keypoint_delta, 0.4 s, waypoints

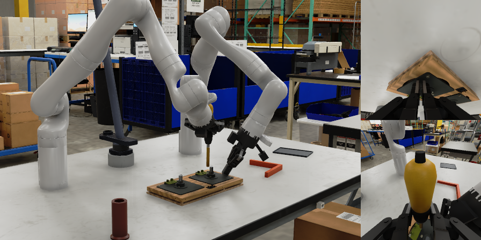R 95 332 1635, 22 49 84, 97 0 -26, 30. L 165 463 1623, -50 87 -1, 0 -1 -100, 4. Camera 1275, 0 18 98, 100 -1 0

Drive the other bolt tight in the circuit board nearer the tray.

R498516478531480504473480519 L499507501502500496502500505
